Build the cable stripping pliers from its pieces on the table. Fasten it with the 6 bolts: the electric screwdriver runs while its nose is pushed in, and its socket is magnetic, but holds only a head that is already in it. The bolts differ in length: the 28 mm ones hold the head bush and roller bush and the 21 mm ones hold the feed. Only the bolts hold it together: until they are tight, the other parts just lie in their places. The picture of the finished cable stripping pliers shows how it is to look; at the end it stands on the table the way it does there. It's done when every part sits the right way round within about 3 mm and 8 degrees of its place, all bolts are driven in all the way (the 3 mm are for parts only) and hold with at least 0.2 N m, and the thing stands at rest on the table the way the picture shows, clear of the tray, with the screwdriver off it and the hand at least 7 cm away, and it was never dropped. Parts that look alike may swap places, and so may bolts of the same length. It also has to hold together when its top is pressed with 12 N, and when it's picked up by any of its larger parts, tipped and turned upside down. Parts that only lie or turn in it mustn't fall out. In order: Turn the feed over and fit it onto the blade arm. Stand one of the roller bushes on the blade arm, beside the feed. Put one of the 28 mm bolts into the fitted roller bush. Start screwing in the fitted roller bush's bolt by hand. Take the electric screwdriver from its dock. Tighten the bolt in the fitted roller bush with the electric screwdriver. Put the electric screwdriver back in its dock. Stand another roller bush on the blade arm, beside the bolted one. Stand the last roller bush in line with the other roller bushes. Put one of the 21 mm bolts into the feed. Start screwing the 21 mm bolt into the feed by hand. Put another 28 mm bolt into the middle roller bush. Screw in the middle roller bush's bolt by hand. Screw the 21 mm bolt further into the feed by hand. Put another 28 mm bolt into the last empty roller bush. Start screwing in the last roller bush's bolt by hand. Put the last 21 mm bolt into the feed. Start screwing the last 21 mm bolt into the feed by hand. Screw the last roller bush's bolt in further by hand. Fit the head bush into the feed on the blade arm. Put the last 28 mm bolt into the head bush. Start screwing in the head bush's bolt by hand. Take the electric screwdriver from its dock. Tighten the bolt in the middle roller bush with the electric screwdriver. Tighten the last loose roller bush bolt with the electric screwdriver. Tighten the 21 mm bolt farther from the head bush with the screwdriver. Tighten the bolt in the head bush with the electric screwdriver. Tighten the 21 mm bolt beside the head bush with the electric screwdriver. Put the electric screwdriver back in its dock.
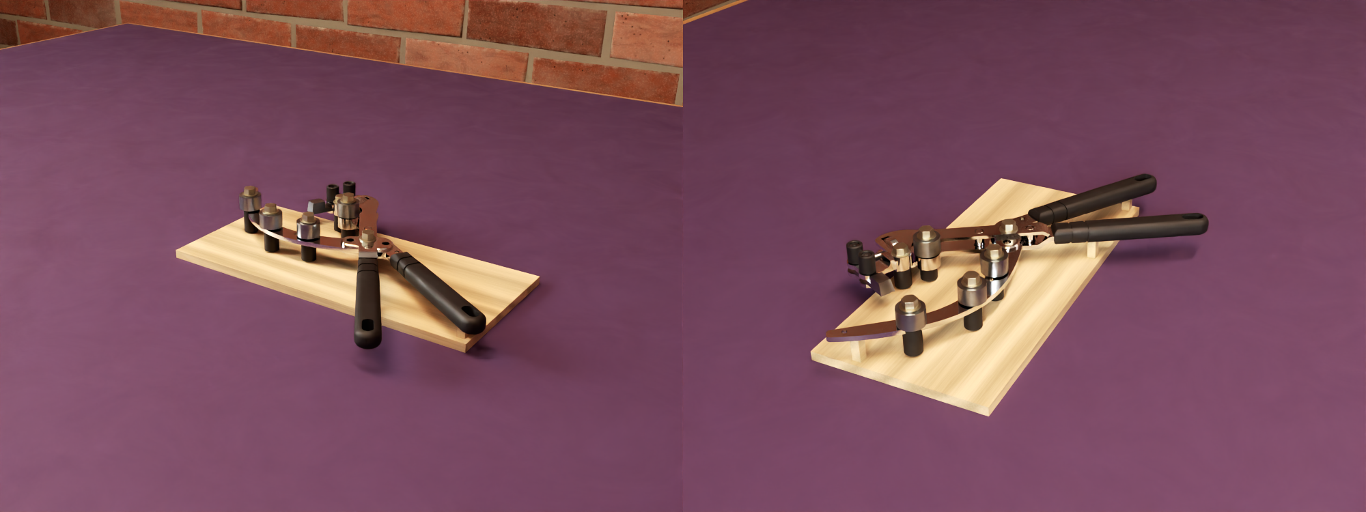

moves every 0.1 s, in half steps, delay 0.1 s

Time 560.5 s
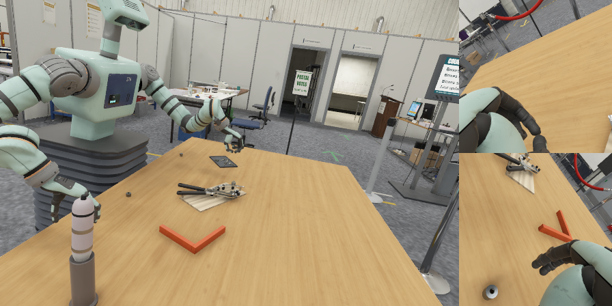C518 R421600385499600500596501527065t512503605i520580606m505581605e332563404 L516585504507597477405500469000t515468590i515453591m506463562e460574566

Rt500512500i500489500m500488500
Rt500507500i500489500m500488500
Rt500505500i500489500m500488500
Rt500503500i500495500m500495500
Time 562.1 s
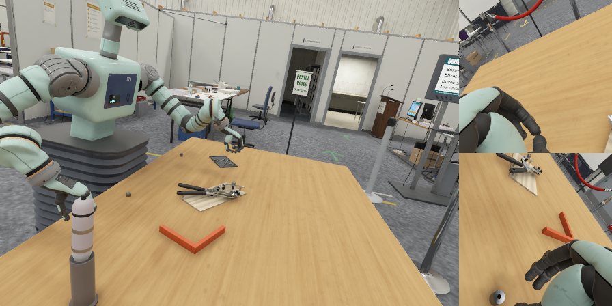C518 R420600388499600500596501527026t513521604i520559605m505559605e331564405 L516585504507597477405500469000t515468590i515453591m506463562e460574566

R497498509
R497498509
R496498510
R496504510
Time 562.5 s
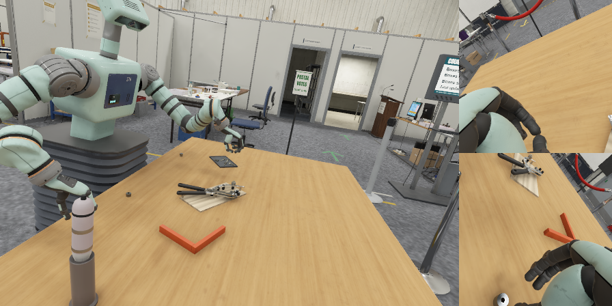C518 R420601389499600500596501527026t513520604i520559605m505559605e330564406 L516585504507597477405500469000t515468590i515453591m506463562e460574566

R497518506
R499530504
R499534504
R499532504
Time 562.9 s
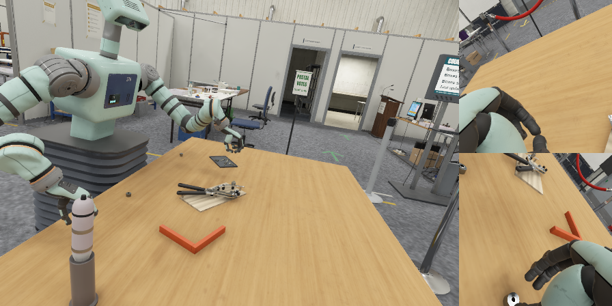C518 R420607390499600501596501527026t513520604i520559605m505559605e330568409 L516585504507597477405500469000t515468590i515453591m506463562e460574566

R500526503e508524515
R499518501
R499510501
hold
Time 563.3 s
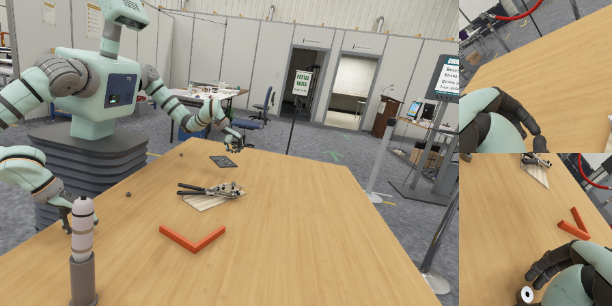C518 R420612390499600501596501527026t513520604i520559605m505559605e331571411 L516585504507597477405500469000t515468590i515453591m506463562e460574567

R499498501
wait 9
Rt500505500i500495500m500495500
hold
Ri500495500
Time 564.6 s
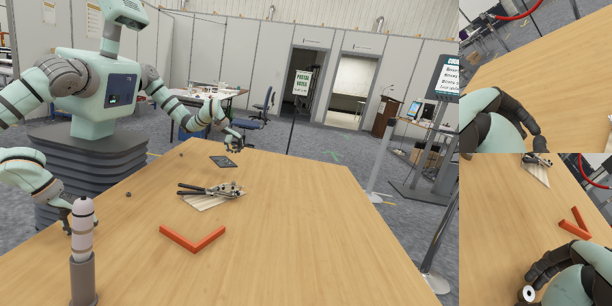C518 R420613390499600500596501527020t513524604i520556605m505556605e331571411 L516585504507597477405500469000t515468590i515453591m506463562e460574566

Rt500504500i500495500m500495500
Rt500503500i500495500m500495500
Rt500503500i500495500m500495500
Rt500499500i500495500m500497500
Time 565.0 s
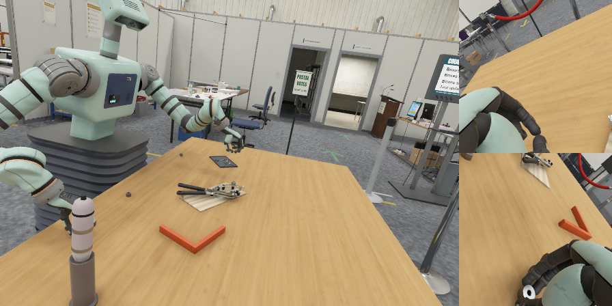C518 R420612390499600501596501527012t513526605i520551606m505551605e331571411 L516585504507597477405500469000t515468590i515453591m506463562e460574566

Rt500503499i500499499m500499499
Rt501508498i499498499m500498499
hold
Ri500497499m500497499
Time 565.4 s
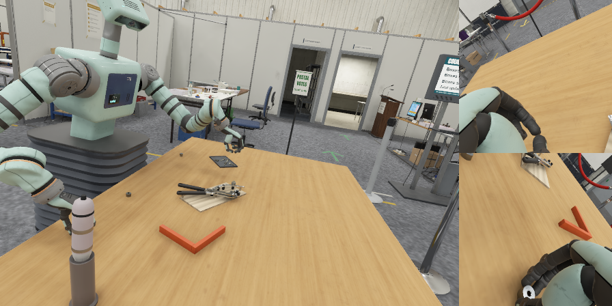C518 R420613390499600500596501527011t513527604i520550605m505551605e331571411 L516585504507597477405500469000t515468590i515453591m506463562e460574566

Ri500496499
hold
hold
hold
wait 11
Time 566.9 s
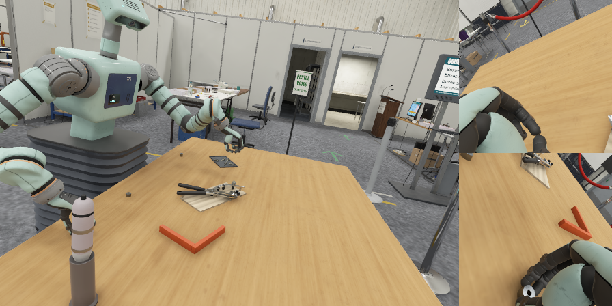C518 R420613390499600500596501527010t513527604i520550605m505550605e331571411 L516585504507597477405500469000t515468590i515453591m506463562e460574566

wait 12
Rt500506498
hold
hold
hold
hold
hold
hold
hold
hold
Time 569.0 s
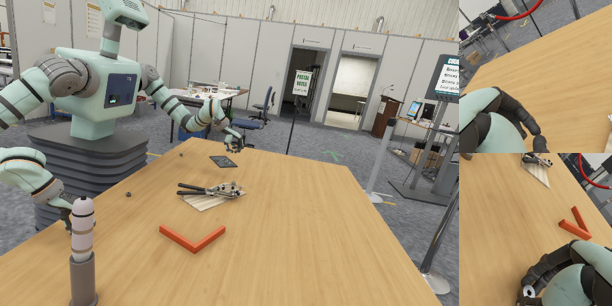C518 R420613390499600500596501527010t513527604i520550605m505550605e331571411 L516585504507597477405500469000t515468590i515453591m506463562e460574566

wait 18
Rm500496498
hold
hold
Rt501506499
Rm500497499 L497498506500502500500
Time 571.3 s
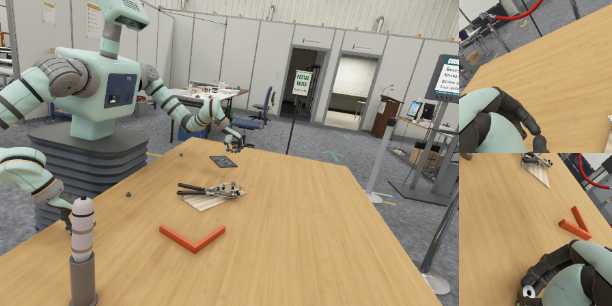C518 R420613390499600500596501527010t513527604i520550605m505550605e331571411 L516585504507597477405500469000t515468590i515453591m506463562e460574566

R499492501 L495498517501506501500
R499482501 L490500537504512501500
R500470503 L485502557506520500500
R502454504500502500500 L482502576507526501500e492506582
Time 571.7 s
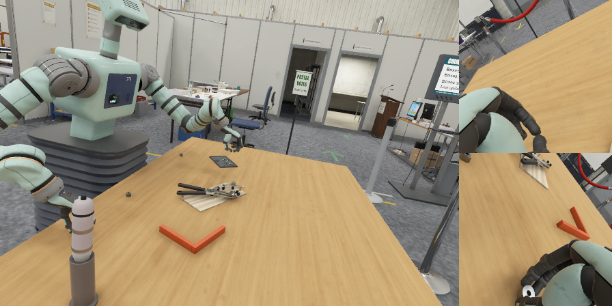C518 R420610390499600500596501527010t513527605i520550605m506550605e331571411 L515585509505598479403500476000t515468590i515453591m506463562e459575571

R507442510500504500500 L478502589509530503500
R518434519499508499500 L477502593509532503500
R530438533500512500500 L477502593510532501500
R546454548500518500500e527490474 L477502593510532501500
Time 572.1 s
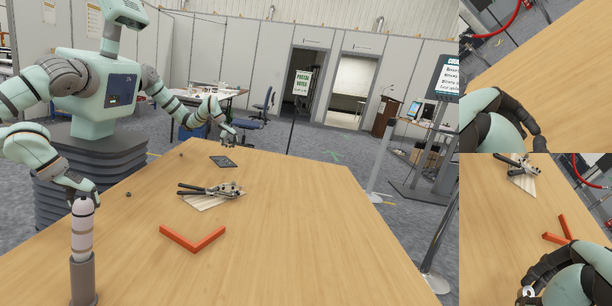C518 R423598393499600500598501522010t513527605i520550605m506550605e330564406 L510586528501599485400500499000t515468590i515453591m506463562e455576591

R557470559501524499500 L474502593510532501500
R562484568501528499500 L474504590510532501500
R565492571500530500500e568522476 L476504590508532500500
R569494572499530499500 L478502591510532498500
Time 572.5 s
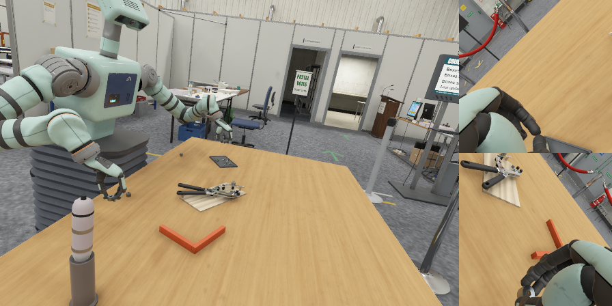C518 R437593408498600500600502500010t514527605i520550605m506550605e343565399 L504587550498600493404500527000t515468590i515453591m506463562e443571617

R573496574501530499500 L478502586510530498500
R576498574501530499500e620540491 L481500570507524498500e452484551
R576498571501530499500t500506498 L486498550504518498500
R575496572501528499500e631544526 L493498529503510500500
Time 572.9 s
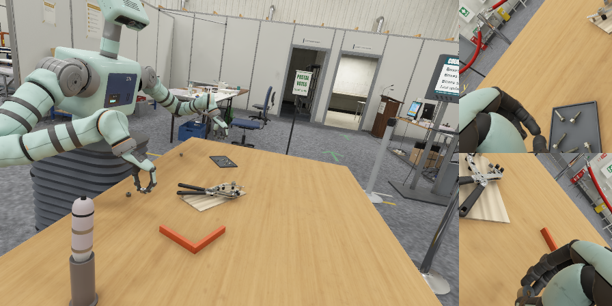C518 R454593424498600500597502477010t514527605i520550605m506550605e369573397 L500588566499600499411500545000t515468590i515453591m506463562e432567629

R572494572501528499500 L495498512
R569494572501530499500 L496498504
R569494572500530500500
R571494571500530500500
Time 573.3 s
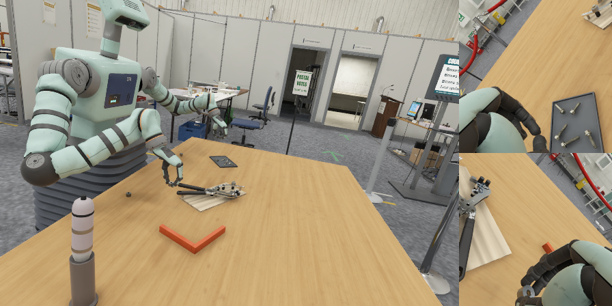C518 R470593440498600501590502456010t513527604i520550605m506550605e397581409 L499588568499600500411499546000t515468590i515453591m506463562e430567630

R572496572499530499500
R571498574499528499500 L497496500
R569500572501528499500
R569500572501530499500
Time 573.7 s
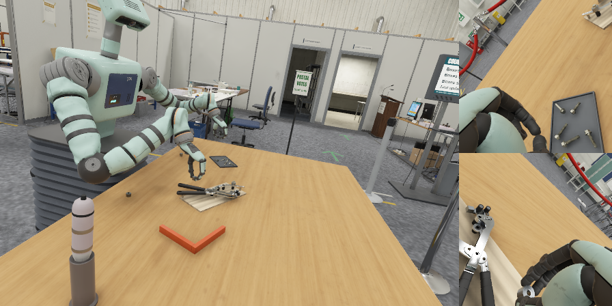C518 R487593457498600501577502437010t513527604i520549605m506550605e417584431 L499588568499600499411499546000t515468590i515453591m506463562e430567631

R569500570500530497500
R568504568500528497500
R562512563501526499500e558458564
R548522548501522499500
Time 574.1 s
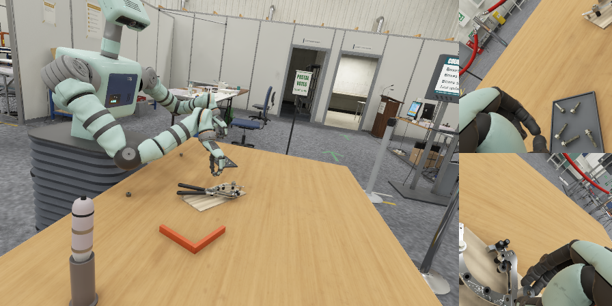C518 R502594473499600500562501421010t513527604i520549605m506550605e432577451 L499588568499600499411499546000t515468590i515453591m506463562e430567631

R535532535501516499500
R524538525501510499500
R513536512503508497500i499496499
R504522504
